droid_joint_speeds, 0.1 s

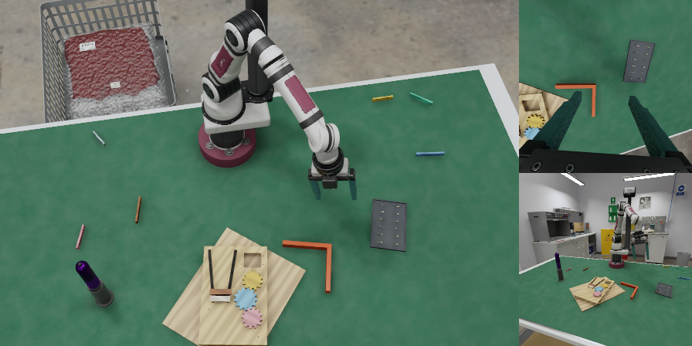R joints -31 16 104 -7 60 25, 332 233 218, 7 20 -98, 27 94 21, 76. Camera 978 -49 1504, -50 7 -87, 16 99 -1

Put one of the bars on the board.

[-0.50, 0.16, 0.13, 0.34, -0.66, 0.92, 0.05]
